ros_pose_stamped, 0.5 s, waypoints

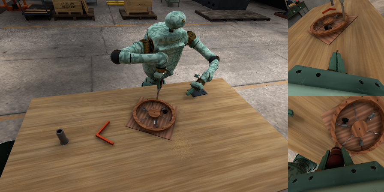R 428 -283 940, 8 4 -100, 50 -87 0, 35. L 504 -40 825, 3 -85 -52, -87 23 -43, 2. Base. Camera 1128 -873 1631, -62 41 -66, 50 86 6
right_pose: {position: {x: 0.4284, y: -0.2833, z: 0.9398}, orientation: {x: -0.965, y: -0.256, z: -0.046, w: 0.010}}
right_gripper: {position: 0.0347}
left_pose: {position: {x: 0.5039, y: -0.0401, z: 0.8247}, orientation: {x: 0.449, y: -0.749, z: 0.427, w: 0.234}}
left_gripper: {position: 0.0017}
base: {forward: 0.0000, left: 0.0000, turn_left: 0.000}

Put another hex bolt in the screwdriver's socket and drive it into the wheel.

right_pose: {position: {x: 0.4282, y: -0.2840, z: 0.9362}, orientation: {x: -0.965, y: -0.256, z: -0.048, w: 0.013}}
right_gripper: {position: 0.0247}
left_pose: {position: {x: 0.5022, y: -0.0983, z: 0.8392}, orientation: {x: 0.532, y: -0.547, z: 0.488, w: 0.425}}
left_gripper: {position: 0.0000}
